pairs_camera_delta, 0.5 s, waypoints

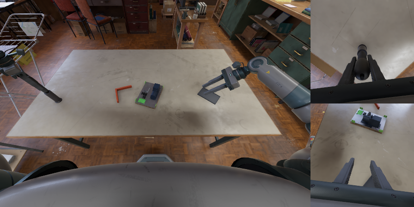R 327 -91 674, -64 36 68, 10 -84 54, 50. L -736 -108 653, 1 54 84, 75 55 -36, 34. Base. Head -1 56. Camera 646, 0 -55 -84

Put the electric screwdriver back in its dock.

R: position x=+0 y=+0 z=+0 rotation rx=+0.0 ry=-0.1 rz=+0.0 | L: position x=-1 y=+2 z=+0 rotation rx=-0.6 ry=-0.4 rz=+0.3 grip=+26 | base forward=+0 left=+0 turn_left=+0.0 | head pan=-0.1 tilt=+0.0
